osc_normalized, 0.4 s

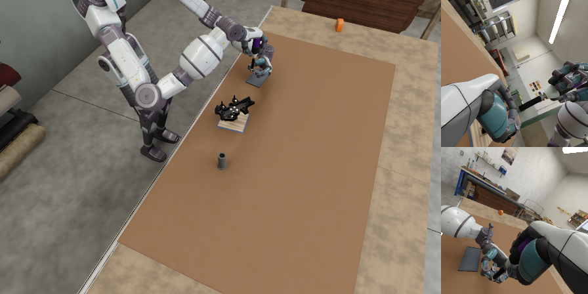R 711 52 1101, 12 19 -97, 52 82 22, 25, tips 22 37 152, 33 82 154, 9 83 153. L 706 56 971, -48 -86 17, -87 49 3, 0, tips 24 -50 133, 28 -67 136, 9 -56 79. Base. Camera 1094 -1167 2033, -25 54 -80, 91 42 0

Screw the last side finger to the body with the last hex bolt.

[-0.025, -0.018, -0.015, 0.017, -0.038, 0.070, 0.83, 0.000, 0.000, 0.000, 0.000, 0.000, 0.000, 0.000, 0.000, 0.000, 0.000, 0.000, 0.000, 0.000, 0.000, 0.000, 1.00, 0.000, 0.000, 0.000, 0.000, 0.000, 0.000, 0.000, 0.000, 0.000, 0.000, 0.000, 0.000]
